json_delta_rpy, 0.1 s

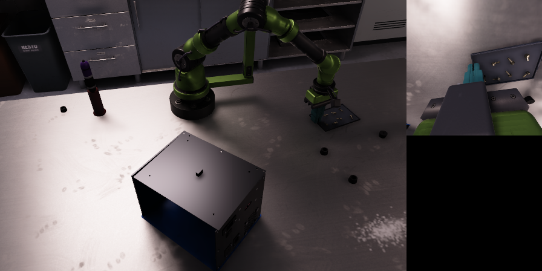R 167 420 776, 0 1 -100, -26 97 1, 3. Camera 1039 -63 1587, -72 7 -69, 13 99 -4

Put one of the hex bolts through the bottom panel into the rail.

{"arm": {"position": {"x": 1.3, "y": -6.0, "z": 0.1}, "grip": 0.01}}
